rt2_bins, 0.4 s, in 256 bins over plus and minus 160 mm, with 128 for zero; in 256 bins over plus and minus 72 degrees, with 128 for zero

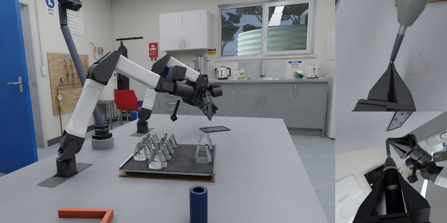R 412 191 180, 46 85 -25, -83 51 21, 33. L 444 295 95, 33 -52 -79, -94 -8 -34, 1. Camera 672 -941 344, -34 93 -16, 94 34 -3

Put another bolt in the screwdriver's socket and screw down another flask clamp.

0 129 128 128 129 129 126 177 129 128 128 127 126 130 255
